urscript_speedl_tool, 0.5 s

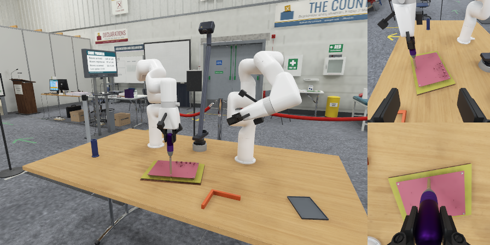R -71 316 1032, 0 100 -2, -94 1 35, 31. L 223 216 976, -81 43 40, 45 0 89, 80. Camera 547, 0 23 97, 100 1 0

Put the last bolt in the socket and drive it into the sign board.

speedl(in_tool([-0.001, 0.001, 0.009, 0.00, 0.00, 0.00]), a=5) # right
rq_move(255) # right
speedl(in_tool([0.000, 0.000, 0.000, 0.00, 0.00, 0.00]), a=5) # left
rq_move(25) # left
